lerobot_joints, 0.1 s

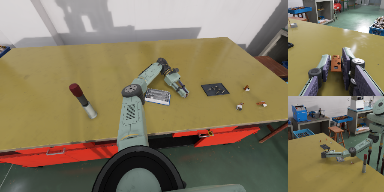R joints -6 72 80 45 -141 -110 -78, 665 -308 27, -84 -47 -26, -49 87 0, 21. Torso joints 590. Base. Camera 232 -8 555, 63 -7 -77, -11 -99 0
{"j1.pos": -6.2, "j2.pos": 71.6, "j3.pos": 79.7, "j4.pos": 45.1, "j5.pos": -141.3, "j6.pos": -110.1, "j7.pos": -77.9, "grip.pos": 17, "t1.pos": 590.5, "forward.pos": 0.0, "left.pos": 0.0, "turn_left.pos": 0.0}

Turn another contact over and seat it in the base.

{"j1.pos": -6.4, "j2.pos": 71.8, "j3.pos": 79.5, "j4.pos": 45.6, "j5.pos": -141.4, "j6.pos": -110.0, "j7.pos": -78.4, "grip.pos": 9, "t1.pos": 590.5, "forward.pos": 0.0, "left.pos": 0.0, "turn_left.pos": 0.0}
